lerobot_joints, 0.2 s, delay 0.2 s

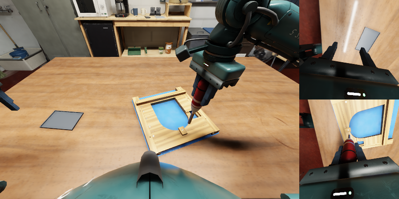R joints 97 43 -70 119 -72 109 -30, 356 -151 201, -1 1 -100, 94 33 -1, 34. L joints 48 99 -29 121 -75 103 -63, 299 419 173, 0 1 -100, 100 0 0, 70. Torso joints 253. Base. Head 0 44. Camera 112 0 425, 72 0 -69, 0 -100 0
{"right_j1.pos": 97.3, "right_j2.pos": 42.8, "right_j3.pos": -70.0, "right_j4.pos": 118.6, "right_j5.pos": -72.3, "right_j6.pos": 109.0, "right_j7.pos": -29.5, "right_grip.pos": 31, "left_j1.pos": 47.8, "left_j2.pos": 98.8, "left_j3.pos": -28.6, "left_j4.pos": 121.2, "left_j5.pos": -74.5, "left_j6.pos": 103.4, "left_j7.pos": -62.5, "left_grip.pos": 64, "t1.pos": 253.5, "forward.pos": 0.0, "left.pos": 0.0, "turn_left.pos": 0.0, "pan.pos": 0.1, "tilt.pos": 43.9}

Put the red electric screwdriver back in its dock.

{"right_j1.pos": 108.7, "right_j2.pos": 53.0, "right_j3.pos": -80.8, "right_j4.pos": 113.2, "right_j5.pos": -69.5, "right_j6.pos": 107.1, "right_j7.pos": -42.3, "right_grip.pos": 0, "left_j1.pos": 47.9, "left_j2.pos": 99.2, "left_j3.pos": -29.5, "left_j4.pos": 121.5, "left_j5.pos": -74.7, "left_j6.pos": 102.5, "left_j7.pos": -62.7, "left_grip.pos": 64, "t1.pos": 256.9, "forward.pos": 0.1, "left.pos": 0.0, "turn_left.pos": 0.0, "pan.pos": 0.1, "tilt.pos": 44.0}
